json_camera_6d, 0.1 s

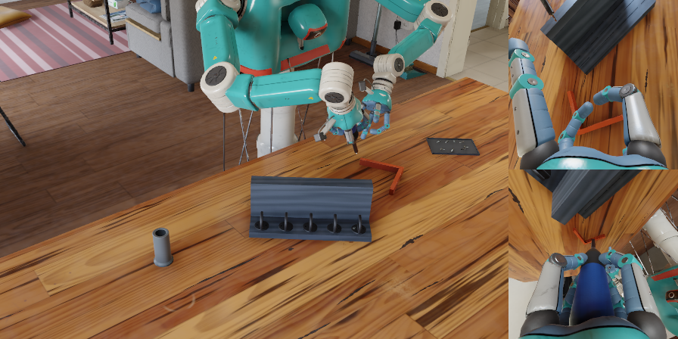R 232 -97 1399, 28 40 87, -6 -90 43, 28, tips 0 -20 123, 20 0 123, 0 21 123, -22 0 122. L 328 -106 1656, -32 93 -17, -95 -32 6, 6, tips 0 10 110, 96 0 109, 0 -10 111, -96 0 108. Base. Camera 1702, 0 -84 -54
{"right": {"position": [0.232, -0.097, 1.399], "rotation": [-0.959, 0.174, 0.225, -0.063, -0.901, 0.430], "gripper": 0.028, "thumb": [0.000, -0.020, 0.123], "index": [0.020, 0.000, 0.123], "middle": [0.000, 0.021, 0.123], "ring": [-0.022, 0.000, 0.122]}, "left": {"position": [0.328, -0.106, 1.656], "rotation": [-0.004, -0.180, -0.984, -0.947, -0.315, 0.062], "gripper": 0.006, "thumb": [0.000, 0.010, 0.110], "index": [0.096, 0.000, 0.109], "middle": [0.000, -0.010, 0.111], "ring": [-0.096, 0.000, 0.108]}, "base": [0.000, 0.000, 0.000]}

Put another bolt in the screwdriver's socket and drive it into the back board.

{"right": {"position": [0.253, -0.090, 1.359], "rotation": [-0.986, 0.125, 0.106, -0.028, -0.764, 0.645], "gripper": 0.013, "thumb": [0.001, 0.012, 0.101], "index": [-0.022, -0.001, 0.088], "middle": [0.005, -0.021, 0.088], "ring": [0.017, -0.002, 0.092]}, "left": {"position": [0.363, -0.110, 1.680], "rotation": [0.282, 0.018, -0.959, -0.915, -0.295, -0.274], "gripper": 0.000, "thumb": [0.000, -0.004, 0.099], "index": [0.091, 0.000, 0.113], "middle": [0.000, 0.010, 0.093], "ring": [-0.090, 0.000, 0.113]}, "base": [0.000, 0.000, 0.000]}
